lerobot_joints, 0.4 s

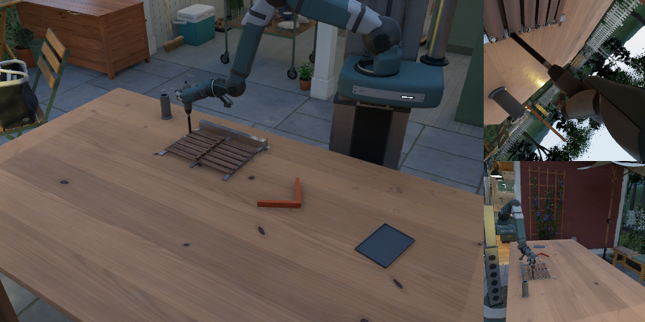R joints 85 64 99 -62 -91, 85 -689 166, -53 -84 -13, 85 -52 -12, 0, tips 35 63 103, 20 37 68, 5 35 70. Torso joints 711. Base. Camera 1469 41 880, -79 -28 -55, -32 95 -1
{"j1.pos": 85.1, "j2.pos": 63.5, "j3.pos": 99.2, "j4.pos": -62.1, "j5.pos": -91.1, "grip.pos": 0, "thumb_x.pos": 34.7, "thumb_y.pos": 63.1, "thumb_z.pos": 103.2, "index_x.pos": 19.8, "index_y.pos": 37.1, "index_z.pos": 68.3, "middle_x.pos": 5.4, "middle_y.pos": 35.3, "middle_z.pos": 69.9, "t1.pos": 710.5, "forward.pos": 0.0, "left.pos": 0.0, "turn_left.pos": 0.0}

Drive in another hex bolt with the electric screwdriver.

{"j1.pos": 84.9, "j2.pos": 63.7, "j3.pos": 99.0, "j4.pos": -62.1, "j5.pos": -91.2, "grip.pos": 0, "thumb_x.pos": 34.6, "thumb_y.pos": 64.9, "thumb_z.pos": 102.5, "index_x.pos": 20.0, "index_y.pos": 46.0, "index_z.pos": 59.1, "middle_x.pos": 5.6, "middle_y.pos": 43.4, "middle_z.pos": 55.2, "t1.pos": 710.4, "forward.pos": 0.0, "left.pos": 0.0, "turn_left.pos": 0.0}
